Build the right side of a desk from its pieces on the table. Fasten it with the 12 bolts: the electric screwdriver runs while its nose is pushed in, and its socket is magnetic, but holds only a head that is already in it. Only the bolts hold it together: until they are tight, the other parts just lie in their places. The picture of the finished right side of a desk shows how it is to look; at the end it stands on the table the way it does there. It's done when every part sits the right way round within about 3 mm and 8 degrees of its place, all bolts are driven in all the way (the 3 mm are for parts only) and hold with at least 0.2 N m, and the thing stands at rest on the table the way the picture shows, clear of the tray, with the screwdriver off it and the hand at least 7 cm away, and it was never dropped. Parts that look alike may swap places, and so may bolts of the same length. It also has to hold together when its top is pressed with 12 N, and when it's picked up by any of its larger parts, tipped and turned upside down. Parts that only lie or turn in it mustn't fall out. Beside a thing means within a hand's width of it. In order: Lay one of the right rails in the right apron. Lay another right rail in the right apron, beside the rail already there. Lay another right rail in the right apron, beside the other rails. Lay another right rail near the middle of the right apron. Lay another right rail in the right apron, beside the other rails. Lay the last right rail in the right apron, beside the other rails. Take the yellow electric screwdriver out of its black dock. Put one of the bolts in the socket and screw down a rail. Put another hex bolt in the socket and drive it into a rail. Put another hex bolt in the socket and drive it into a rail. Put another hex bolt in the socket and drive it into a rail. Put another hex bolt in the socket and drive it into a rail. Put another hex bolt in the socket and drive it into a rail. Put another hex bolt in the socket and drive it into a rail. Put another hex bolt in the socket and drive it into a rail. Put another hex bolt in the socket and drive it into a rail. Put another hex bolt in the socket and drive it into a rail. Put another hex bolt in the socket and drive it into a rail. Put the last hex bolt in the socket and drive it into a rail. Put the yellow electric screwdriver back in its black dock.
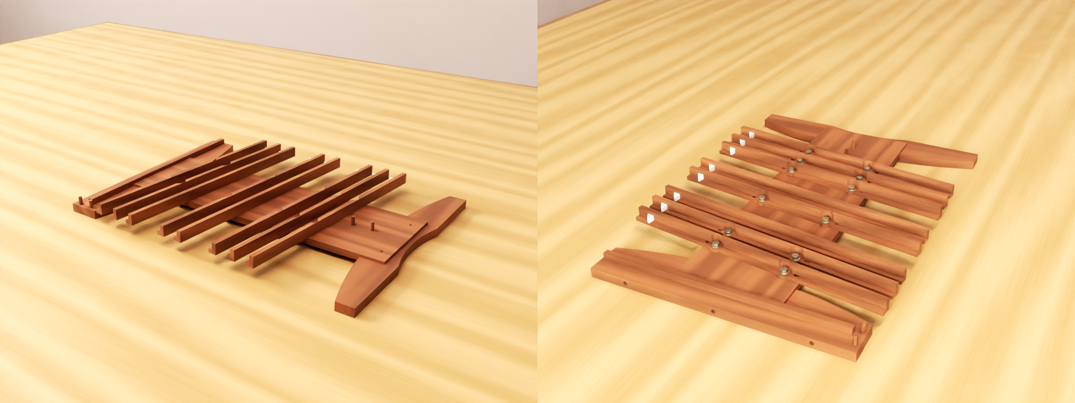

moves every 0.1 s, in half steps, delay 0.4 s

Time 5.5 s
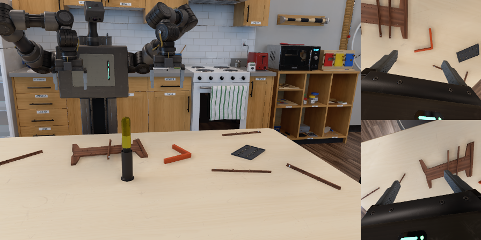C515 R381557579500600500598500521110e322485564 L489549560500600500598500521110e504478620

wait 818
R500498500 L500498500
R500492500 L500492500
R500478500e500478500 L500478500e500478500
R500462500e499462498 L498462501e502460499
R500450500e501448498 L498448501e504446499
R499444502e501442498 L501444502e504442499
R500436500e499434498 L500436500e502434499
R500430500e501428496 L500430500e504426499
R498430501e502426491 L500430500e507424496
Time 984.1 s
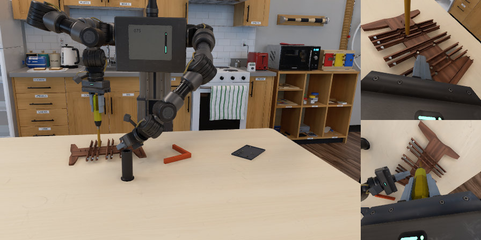C515 R418575552501600500409501540029e363481565 L437615554429557541549500587000e524530564

hold
hold
hold
hold
hold
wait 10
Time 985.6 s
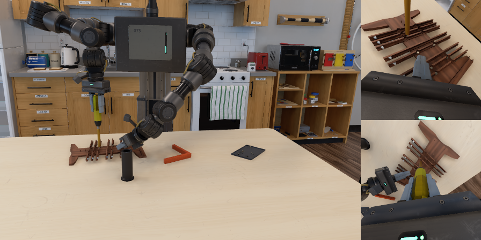C515 R418575552501600500409501540029e363481565 L437615554429557541549500587000e524530564

R498498499
R497500497
R496504495
R497508497
R497508497
R498506499
R499506498
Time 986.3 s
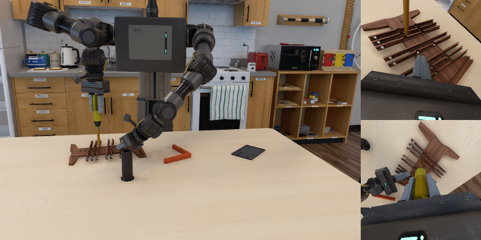C515 R417576552501600500409501541029e363482565 L437615554429557541549500587000e524530564

R502506499
R502504499
R501502502
R500502500
R502500499
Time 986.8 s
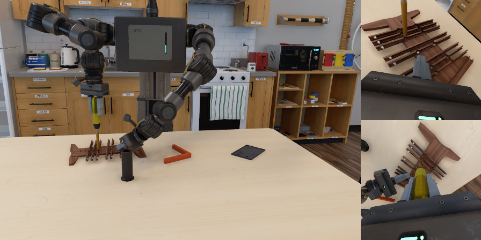C515 R417578551501600500409501540029e363483565 L437615554429557541549500587000e524530564

hold
R502498501
R501498504
R499498502
R496500501
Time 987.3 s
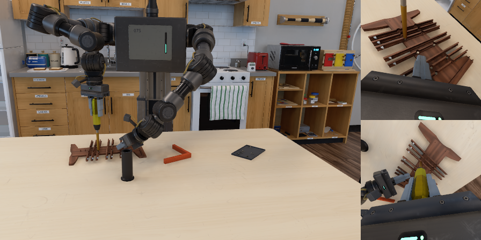C515 R417579551501600500409501541029e363484565 L437615554429557541549500587000e524530564

R500500500
R502502499
hold
R501504502
R501506502
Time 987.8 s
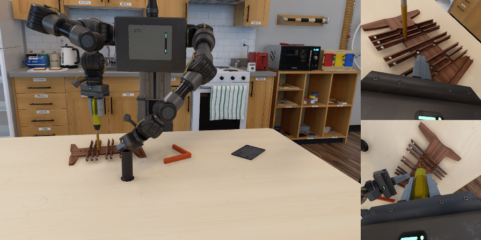C515 R417579551501600500409501541029e362484565 L437615554429557541549500587000e524530564

R501508502
R500498500
hold
hold
hold
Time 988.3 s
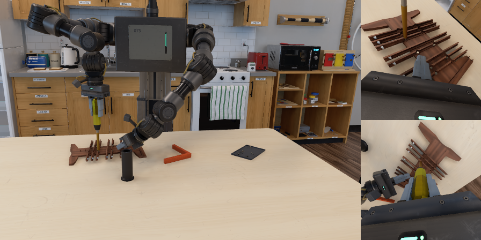C515 R417579551501600500409501541029e363484565 L437615554429557540549500587000e524530564

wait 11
R501500502
R501498504
R501500502
hold
R500500500
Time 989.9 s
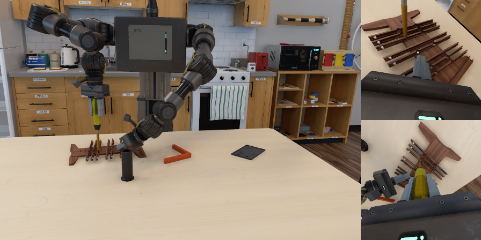C515 R417579551501600500409501541029e363484565 L437615554429557541549500587000e524530564

R502498501
R501498504
R499500504
R496500501
R495498497
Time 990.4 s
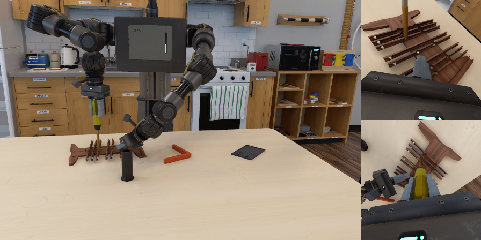C515 R417579551501600500409501541029e363484565 L437615554429557541549500587000e524530564

hold
R501496498
hold
hold
R499498502
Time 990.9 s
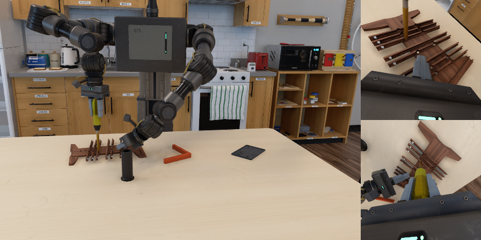C515 R417580551501600500409501540029e362485565 L437615554429557541549500587000e524530564

R499500502
R499502502
R500504500
R500504500
R500504500
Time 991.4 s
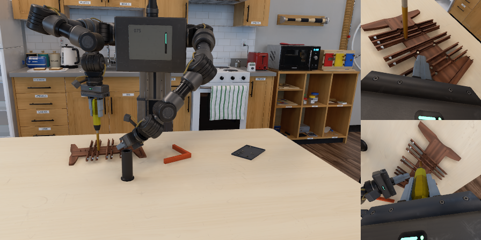C515 R417580551501600500409501540029e362485565 L437615554429557541549500587000e524530564

R500498500
hold
R500498500
hold
hold
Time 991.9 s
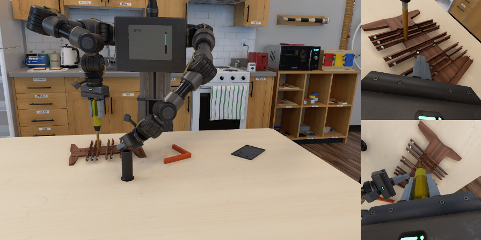C515 R417580552501600500409501541029e362485565 L437615554429557541549500587000e524530564

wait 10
R500500500 L500502500
R500504500 L500504500
R500508500 L501506502
R500510500 L501506502
R500510500 L500506500
L500508500
hold
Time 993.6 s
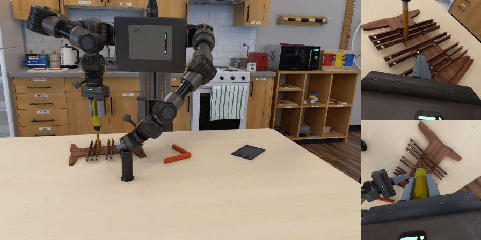C515 R417581551501600500409501541029e363486565 L437615554429557540549500587000e523531564

L500510500
R498508501
hold
hold
hold
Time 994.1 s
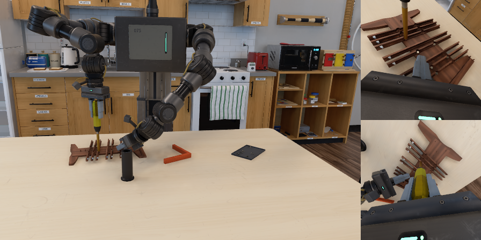C515 R417581552501600500409501541029e363486565 L437616554428557541550500587000e523531564

R500508500
hold
hold
hold
hold
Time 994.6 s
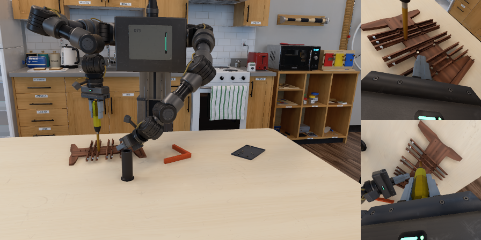C515 R417581552501600500409501541029e363486565 L437616554428557541550500587000e523532564

hold
hold
hold
hold
R499508498
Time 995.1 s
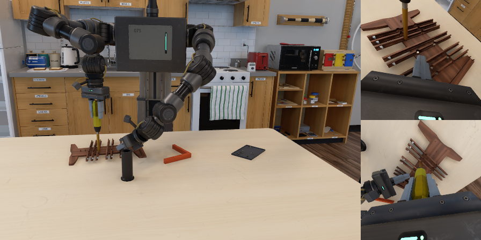C515 R417581552501600500409501541029e363486565 L437616554428557541550500587000e523532564

hold
hold
hold
hold
hold
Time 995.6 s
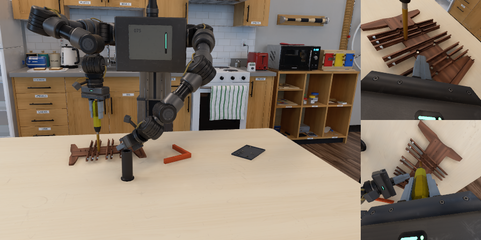C515 R417582552501600500409501541029e363486565 L437616554428557541550500587000e523531564

hold
R502508499
hold
hold
R498506499
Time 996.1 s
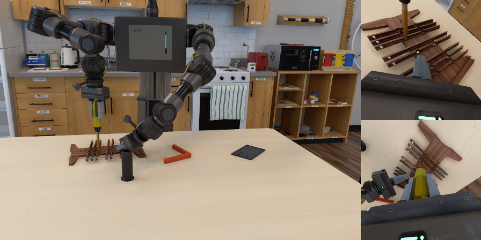C515 R417582552501600500409501541029e363486565 L437616554428557541550500587000e523531564

hold
hold
R500508500
hold
hold
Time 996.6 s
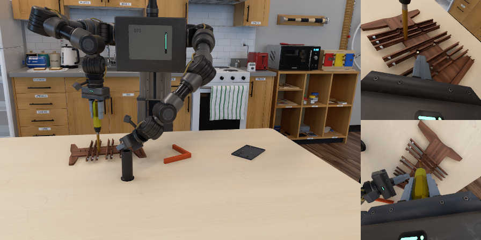C515 R417582552501600500409501541029e363486565 L437616554428557541550500587000e523531564

hold
hold
hold
hold
hold
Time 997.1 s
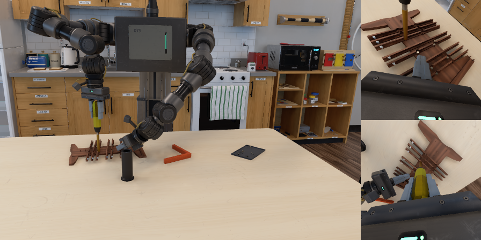C515 R417582552501600500409501541029e363487565 L437616554428557541550500587000e523531564

hold
hold
hold
hold
hold
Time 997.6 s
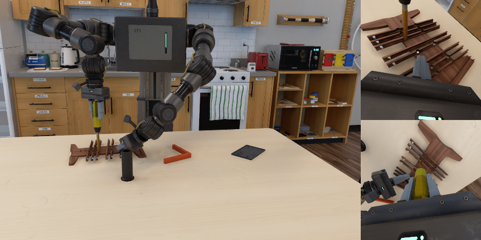C515 R417582552501600500409501540029e363487565 L437616554428557541550500587000e523531564

hold
hold
hold
hold
hold
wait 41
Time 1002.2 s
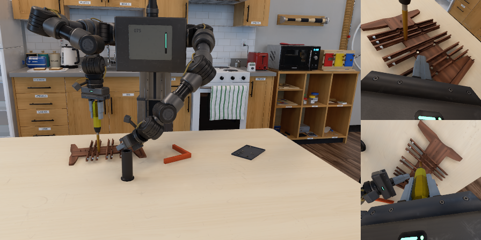C515 R417582552501600500409501541029e363487565 L437616554428557541550500587000e523531564

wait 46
R499502498
R500496500
R500490500
R499482498
R499474498
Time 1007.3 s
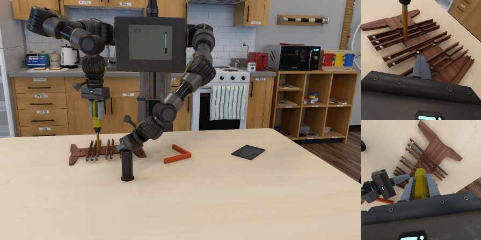C515 R417582552501600500409501541029e363487565 L437616554428557541550500587000e523531564

R498476501
R498484501 L504502499
L506492498499500498514
L518480499499500496509
L532472502496500493500
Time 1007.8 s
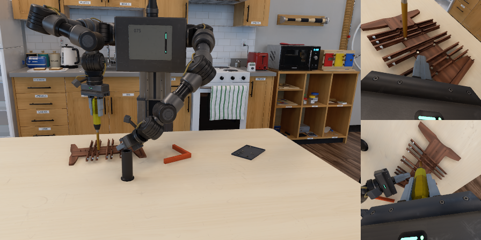C515 R417578552501600500409501540029e362484565 L437616554428557541550500587000e523531564

L557476505493498489500e555454487
L579486510492500486500
L598496511491500482500e578464496
L608502508490500480500
L613504511490500480500e583472508
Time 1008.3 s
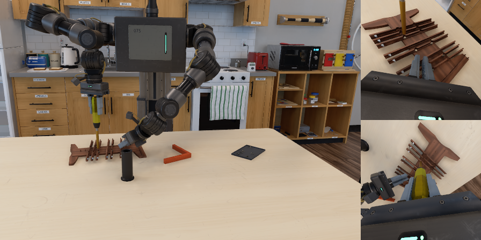C515 R417577551501600500409501540029e362483565 L446611555432562538549500587008e530524562

L617502512490500478500
R501496502 L617506512490500478500e578472514
R502492499 L614508508490498478500e574478519
R504484499 L614506508490498480500
R507478496500498500500 L614498508490500480500e566468523
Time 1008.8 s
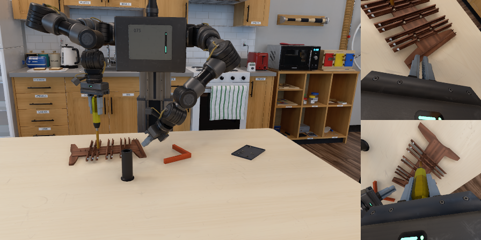C515 R417577551501600500409501540029e362483565 L471611557443575532548499588008e551515563

R512480497 L617502510490500478500e568478529
R517476493500496500500 L618500507488500478500
R525474487500494500500 L618500507488500478500e568484537
R535476484500492500500e538474494 L615502510490498478500
R544474478498490501500e550460495 L612502509490498480500
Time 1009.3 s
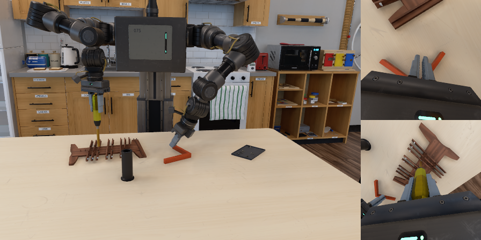C515 R418573551501600500408501540029e363481565 L504612560459588523547499588008e570508569

R549476474498488501500 L612502507490498480500e554486539
R552478471500488500500 L614502508490498480500e558496546
R556480470500488500500 L614502508488500478500
R557482472500488500500 L613504513488500478500e556500553
R555482475498488501500e560486492 L610504516488498478500
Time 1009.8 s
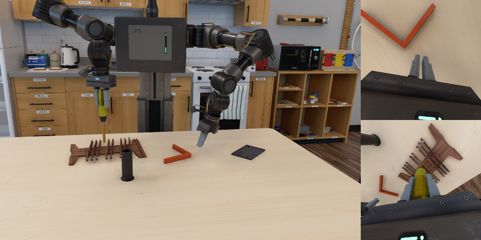C515 R427568546501600500405501533029e373474564 L531612561474595514546499589008e586504579

R552484478498488501500 L609504518490498480500e548500555
R546484479500490500500 L606500515491498482500
R537490484500492500500 L588510511492498486500
R529488484499494498500 L559514503493500489500
R520494488499496498500 L531516500498500492500e507516511
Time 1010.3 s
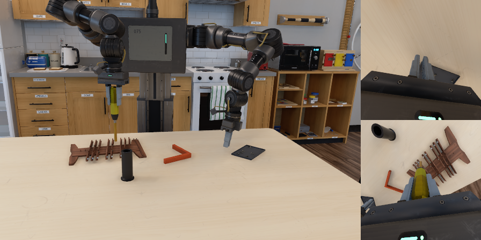C515 R441563539500600500402500522029e388471562 L559613565491600504545500589008e600503592

R510496491500498500500 L512512499
R505498496 L500508500499500498500
hold
hold
hold
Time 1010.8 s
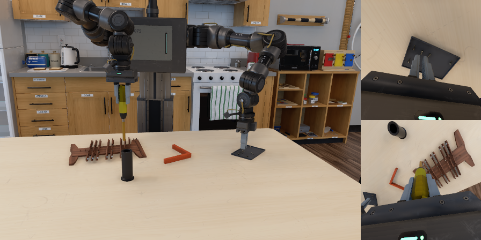C515 R448562535501600500402500517029e396471562 L574616566500600501544499590008e605506599

hold
hold
R500498500
hold
hold
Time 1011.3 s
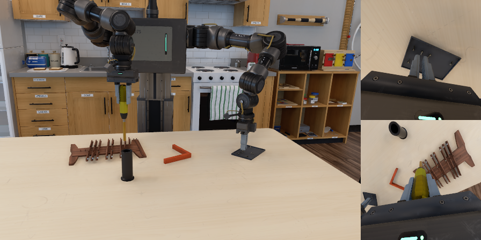C515 R449562535500600500401500517029e397471562 L573617566500600500544500590008e605506599

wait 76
L500502500
L502504499500502500500
L502508499500506500500
L502510501500508500500
L501512502500506500500
L500512500500506500500
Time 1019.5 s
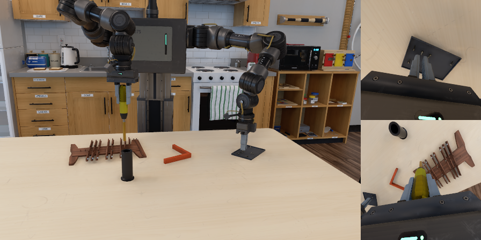C515 R449562535500600500401500517029e397471562 L574617566500600500545500589008e605506599

L499510498
L499510498
L500510500
L501508502
L501504502
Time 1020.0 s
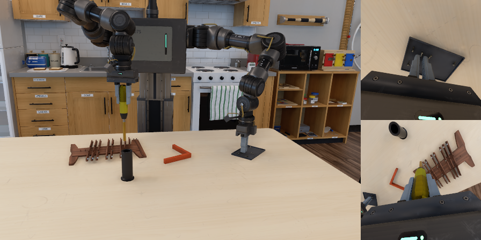C515 R449562535500600500401500517029e397471562 L574620566500600500550500587008e604508598

hold
L500500500
hold
hold
hold
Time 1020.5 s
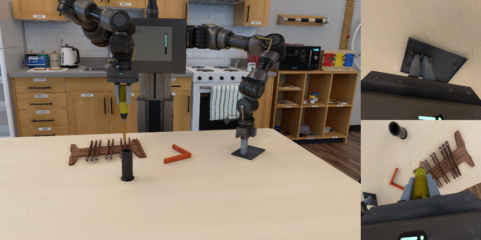C515 R449562535500600500401500517029e397471562 L574622565500600500550500587008e604509597

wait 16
L498500501
L497498503
L497496503
hold
hold
L500500500500500500492
hold
hold
hold
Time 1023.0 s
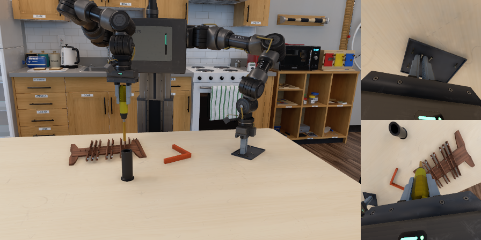C515 R449562535500600500401500517029e397471562 L574621566500600500549500587008e604508597

hold
hold
hold
hold
hold
hold
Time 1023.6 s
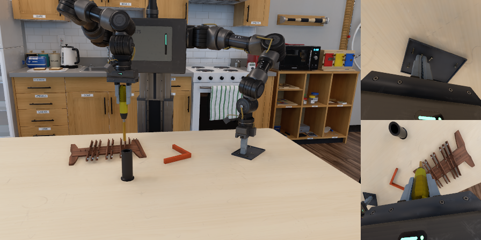C515 R449562535500600500401500517029e397471562 L574622566500600500549500587002e604509597

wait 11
L499498502
L498490501
L494480500499500502500
L480468495498498507500
L461462492497492511500
L436458484497488519500
L416458479495484528500
L401458471495482535500
L395462471495480536500e497500497
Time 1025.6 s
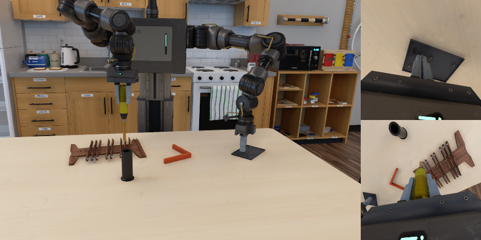C515 R449562535500600500401500517029e397471561 L571617565497600499549503587002e605506599

L388468468496480538500
L388472470496480538500
L387476473498480540500
L387478473501480541500
L385484473501480541500e480536481
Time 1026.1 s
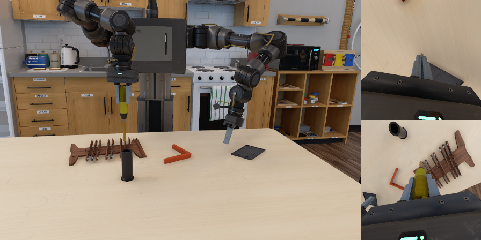C515 R449562535500600500401500517029e397471561 L544606558469595492529518594002e605506598

L387488473501482541500
L385492473503482541500
L386494471503484543500
L386500471505484542500
L388506468505486542500
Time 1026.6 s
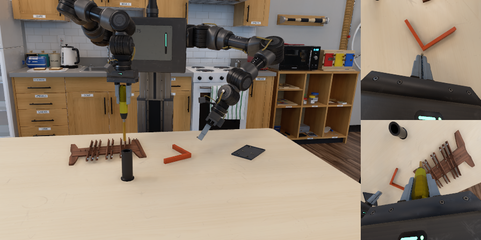C515 R449562535500600500401500517029e397471561 L515601551440578484505523597002e600514594

L388512468507486542500
L391516472507488542500e435584482
L393518473507488542500
L395518473507490542500
L404518476508492535500
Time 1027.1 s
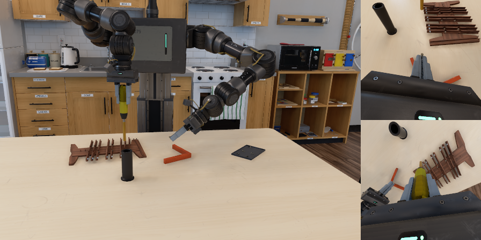C515 R449562535500600500401500517029e397471561 L486601542418553479485516598002e588532588

L416518479505494528500
L429510482505496517500
L439504483503496512500
L451498486
L462500492
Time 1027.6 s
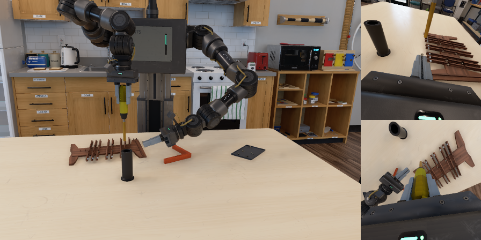C515 R449562535500600500401500517029e397471562 L462605536407528475475503597002e568552586

L474496495
L485498498
L494498500
L498500501
hold
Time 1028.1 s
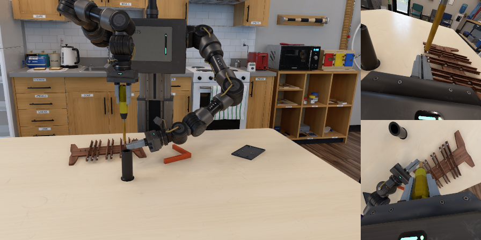C515 R449562535500600500401500517029e397471562 L449606533406521474473500596002e558557584

hold
hold
hold
hold
hold
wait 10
